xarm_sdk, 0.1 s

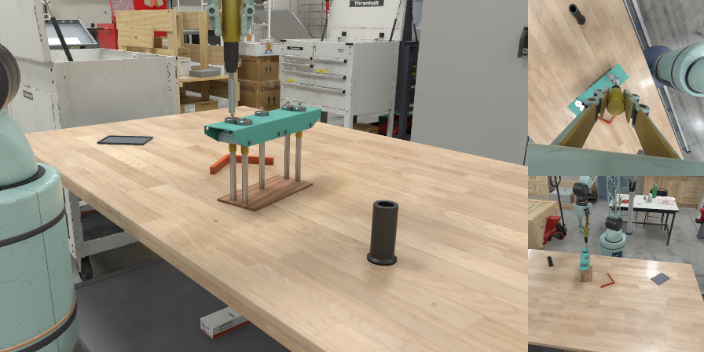R 303 -368 364, 0 0 -100, -43 90 0, 34. Base. Camera -618 -777 371, 90 33 -30, 35 -94 0
arm.set_servo_cartesian([302.5, -367.9, 364.0, 179.8, 0.1, -154.2])
arm.set_gripper_position(165)
base.move(0.0, 0.0, 0.0)

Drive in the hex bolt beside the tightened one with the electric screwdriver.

arm.set_servo_cartesian([302.5, -367.9, 361.0, 179.9, 0.1, -154.3])
arm.set_gripper_position(0)
